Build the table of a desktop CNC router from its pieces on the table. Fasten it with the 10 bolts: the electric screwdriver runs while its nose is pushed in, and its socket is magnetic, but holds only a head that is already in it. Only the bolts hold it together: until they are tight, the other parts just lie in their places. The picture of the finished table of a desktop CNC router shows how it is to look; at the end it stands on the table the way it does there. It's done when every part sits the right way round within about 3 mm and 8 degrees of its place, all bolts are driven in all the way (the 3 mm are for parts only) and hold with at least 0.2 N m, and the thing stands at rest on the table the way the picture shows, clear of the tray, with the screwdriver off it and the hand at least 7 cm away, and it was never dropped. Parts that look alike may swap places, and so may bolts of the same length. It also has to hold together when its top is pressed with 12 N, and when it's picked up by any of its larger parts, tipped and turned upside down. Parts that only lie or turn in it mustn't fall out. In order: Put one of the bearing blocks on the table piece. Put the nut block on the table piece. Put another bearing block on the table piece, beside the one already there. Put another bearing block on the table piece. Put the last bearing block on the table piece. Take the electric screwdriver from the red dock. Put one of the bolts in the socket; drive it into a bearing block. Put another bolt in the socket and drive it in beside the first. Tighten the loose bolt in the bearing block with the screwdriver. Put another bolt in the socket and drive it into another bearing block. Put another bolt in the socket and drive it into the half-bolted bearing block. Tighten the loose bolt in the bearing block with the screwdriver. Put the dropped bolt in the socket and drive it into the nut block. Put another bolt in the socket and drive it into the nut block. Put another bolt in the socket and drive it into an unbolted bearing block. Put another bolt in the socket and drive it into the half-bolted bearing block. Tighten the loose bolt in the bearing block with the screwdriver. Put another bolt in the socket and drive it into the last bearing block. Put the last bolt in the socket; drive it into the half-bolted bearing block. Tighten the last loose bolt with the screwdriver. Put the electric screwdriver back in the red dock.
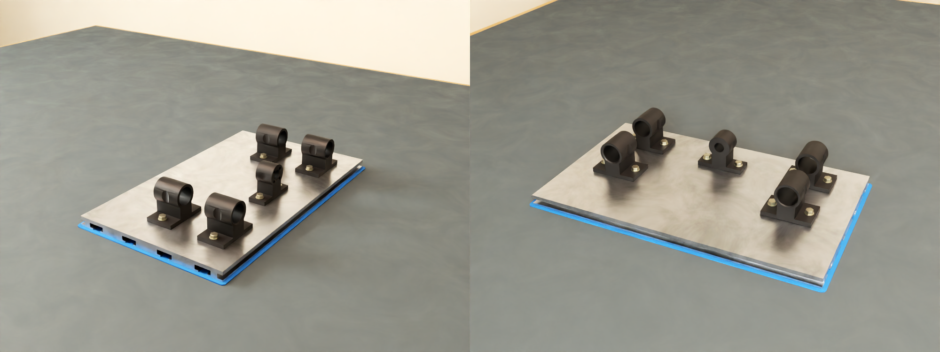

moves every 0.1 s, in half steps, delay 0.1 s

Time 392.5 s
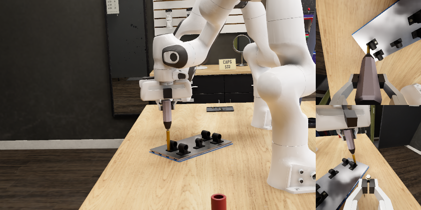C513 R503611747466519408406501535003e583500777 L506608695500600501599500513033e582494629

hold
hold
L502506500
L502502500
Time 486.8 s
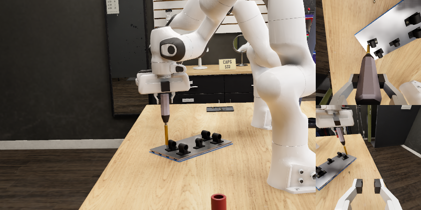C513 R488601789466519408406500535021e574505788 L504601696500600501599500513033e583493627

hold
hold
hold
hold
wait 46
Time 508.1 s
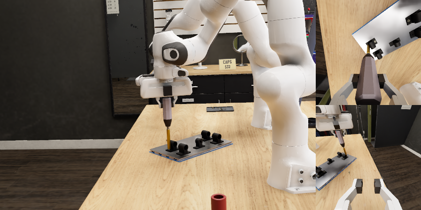C513 R488601789466519408406500535021e574505788 L506605695500600501599500513033e583493628

hold
hold
hold
hold
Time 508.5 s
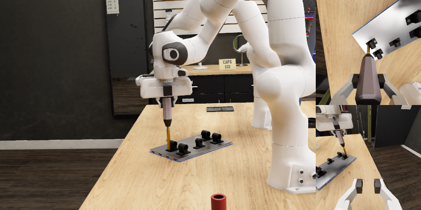C513 R488601789466519408406500535021e574505788 L506605695500600501599500513033e583493628

hold
hold
hold
hold
hold
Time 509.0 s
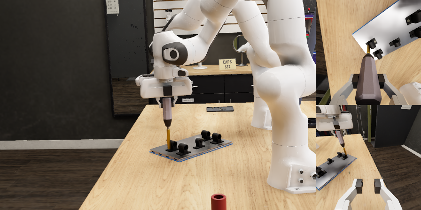C513 R488601789466519408406500535021e574505788 L506605695500600501599500513033e583493628

hold
hold
hold
hold
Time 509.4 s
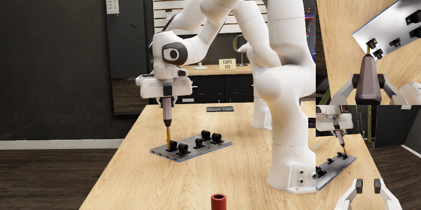C513 R488601789466519408406500535021e574505788 L506605695500600501599500513033e583493628

hold
hold
hold
hold
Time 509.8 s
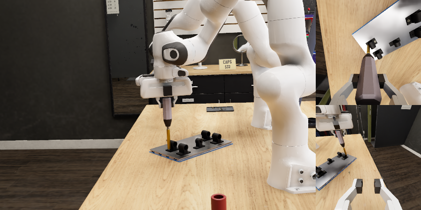C513 R488601789466519408406500535021e574505788 L506605695500600501599500513033e583493628

hold
hold
hold
hold
hold
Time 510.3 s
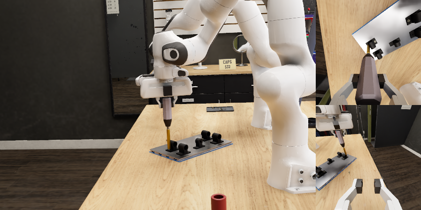C513 R488601789466519408406500535021e574505788 L506605695500600501599500513033e583493628

hold
hold
hold
hold
hold
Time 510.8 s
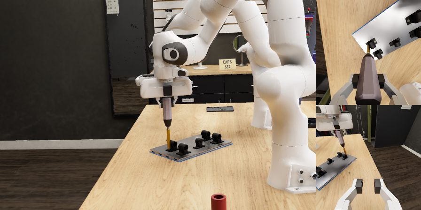C513 R488601789466519408406500535021e574505788 L506605695500600501599500513033e583493628

hold
hold
hold
hold
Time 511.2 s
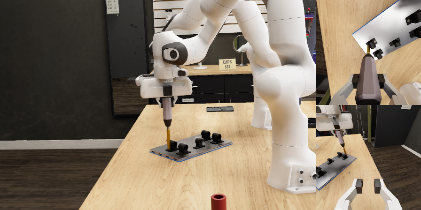C513 R488601789466519408406500535021e574505788 L506605695500600501599500513033e583493628

hold
hold
hold
hold
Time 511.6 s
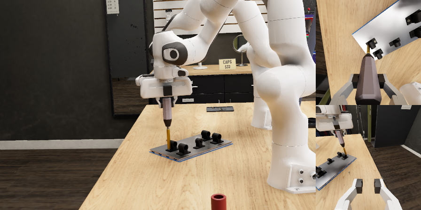C513 R488601789466519408406500535021e574505788 L506605695500600501599500513033e583493628

L500504500
L500506500
L500508500
L500510498
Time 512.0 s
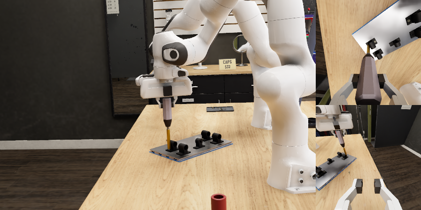C513 R488601789466519408406500535021e574505788 L506606695500600501599500513033e582493628

L500510498
hold
L500508500
hold
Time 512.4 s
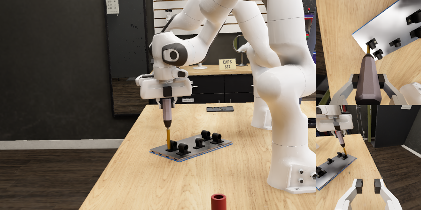C513 R488601789466519408406500535021e574505788 L506606695501600501599499513033e582493628

hold
hold
L500508500
hold
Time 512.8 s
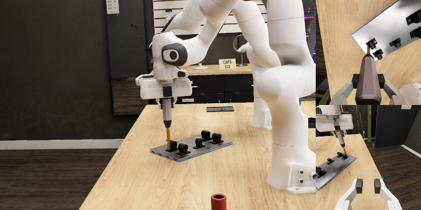C513 R488601789466519408406500535021e574505788 L506606695501600501599499513033e582493628

hold
L502508498
hold
hold
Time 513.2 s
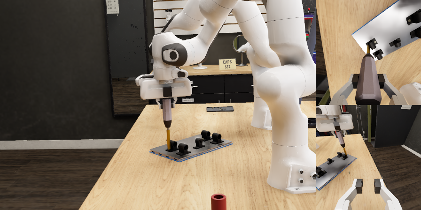C513 R488601789466519408406500535021e574505788 L506606695500600501599499513033e582493628

L500508500
hold
hold
L500508498
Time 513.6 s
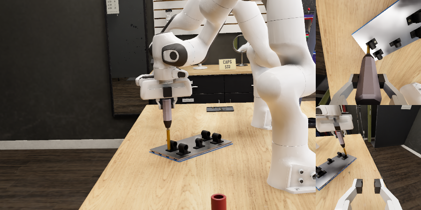C513 R488601789466519408406500535021e574505788 L506607695501600501599499513033e582494628

L500510498
hold
L502508500
L502508500
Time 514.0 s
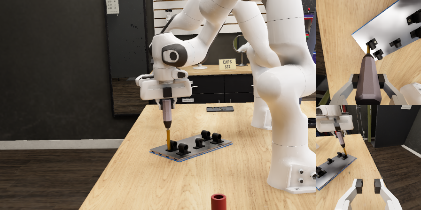C513 R488601789466519408406500535021e574505788 L506607695501600501599499513033e582494629

hold
hold
hold
L500510500
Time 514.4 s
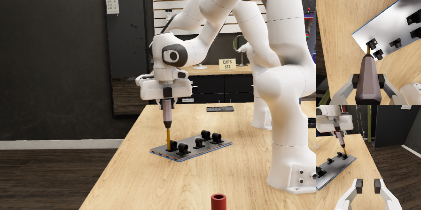C513 R488601789466519408406500535021e574505788 L506607695500600501599499513033e582494629

hold
hold
hold
hold
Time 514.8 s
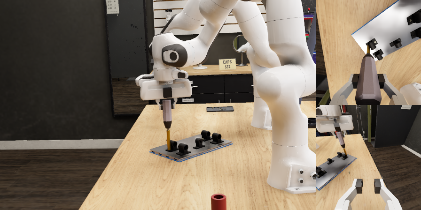C513 R488601789466519408406500535021e574505788 L506607695501600501599499513033e582494629

hold
L500510498
hold
hold
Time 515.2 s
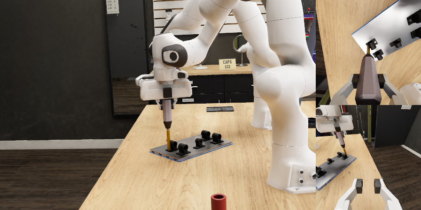C513 R488601789466519408406500535021e574505788 L506607695501600501599499513033e582494629

L502508500
hold
hold
hold
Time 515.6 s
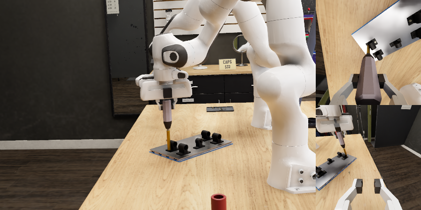C513 R488601789466519408406500535021e574505788 L506607695500600501599499514033e582494629

L500510498
L500508498
hold
hold
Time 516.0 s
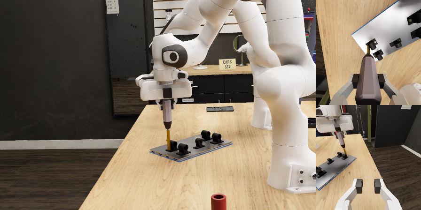C513 R488601789466519408406500535021e574505788 L506607695501600501599499513033e582494629

hold
hold
hold
hold
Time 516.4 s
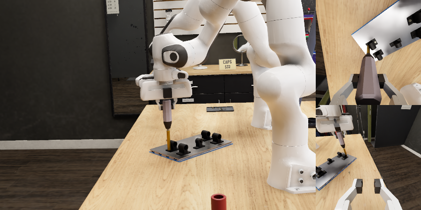C513 R488601789466519408406500535021e574505788 L506607695501600501599499513033e582494629

hold
hold
hold
hold
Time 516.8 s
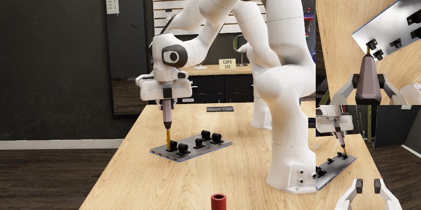C513 R488601789466519408406500535021e574505788 L506607695501600501599499513032e582494629

hold
hold
hold
hold
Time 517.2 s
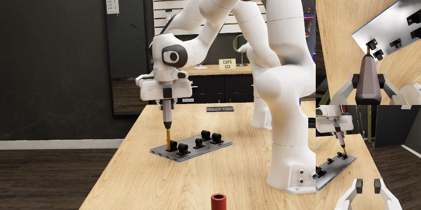C513 R488601789466519408406500535021e574505788 L506607695501600501599499513033e582494629

L500500498
L500490498
L499482496
L497472496
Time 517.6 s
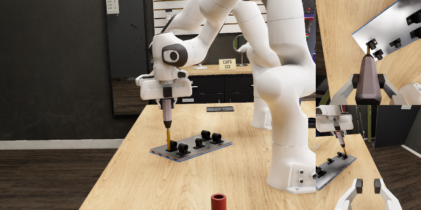C513 R488601789466519408406500535021e573505788 L506606695500600502599499513033e582493628

L496448499
L499434504
L510434511
L523448518
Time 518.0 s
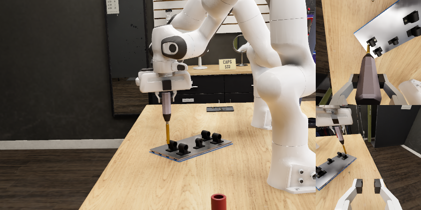C513 R488601789466519408406500535021e573505788 L506596695500600501599500513033e586491623

L538478532
L542510535
L529538526
L510550509
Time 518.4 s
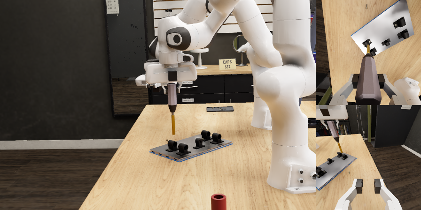C513 R488601789466519408406500535021e573505788 L513594701500600501599500513033e588491624

L500548502
L498534498
L495518497
L495510497
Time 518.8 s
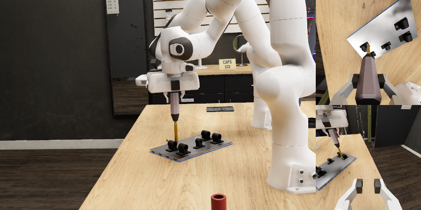C513 R488601789466519408406500535021e574505788 L514603701500600501599500513033e585492627

L498506498
L500504498
L500502500
L500502500
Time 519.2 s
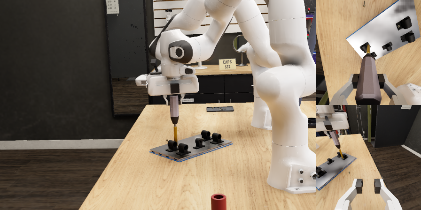C513 R488601789466519408406500535021e574505788 L513604701500600501599500513033e585493628

L500502500
L500502500
L500504500
L500506500
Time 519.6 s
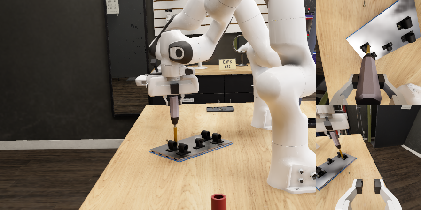C513 R488601789466519408406500535021e574505788 L513605701500600501599500513033e584493628

L500508498
L500508500
L500508500
L500508500
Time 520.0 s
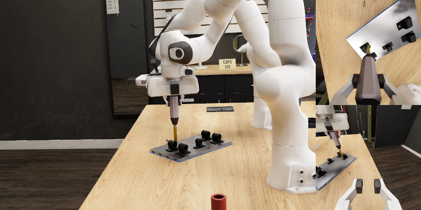C513 R488601789466519408406500535021e574505788 L513605701500600501599499513033e584493628

L500510498
L500506498
L500508500
L502510500
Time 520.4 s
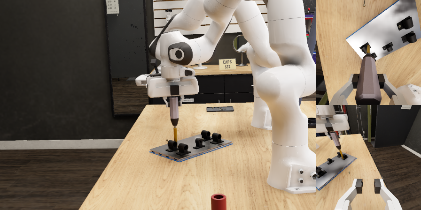C513 R488601789466519408406500535021e574505788 L513606701501600501599499513033e584493629

hold
L502508498
L500508498
hold
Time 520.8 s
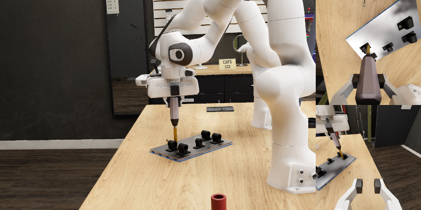C513 R488601789466519408406500535021e574505788 L513607701500600501599500513033e584493629

hold
L502508498
hold
hold
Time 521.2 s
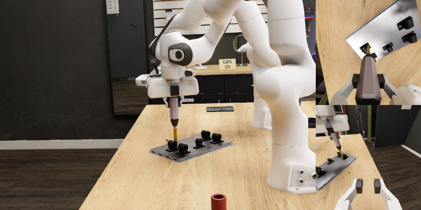C513 R488601789466519408406500535021e574505788 L513607701500600501599499513033e584493629

L500508498
hold
hold
L502510498
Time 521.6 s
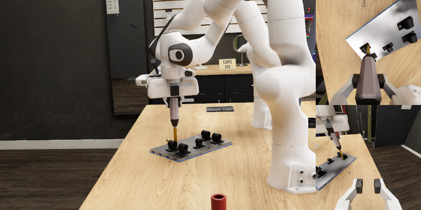C513 R488601789466519408406500535021e574505788 L513607701501600501599499513033e583493629

hold
hold
hold
hold
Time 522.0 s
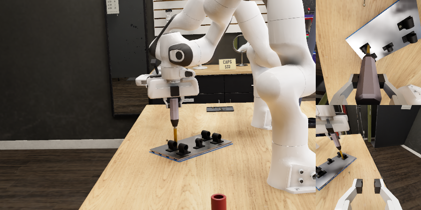C513 R488601789466519408406500535021e574505788 L513607701500600501599499513033e584493629

hold
hold
L500508498
hold
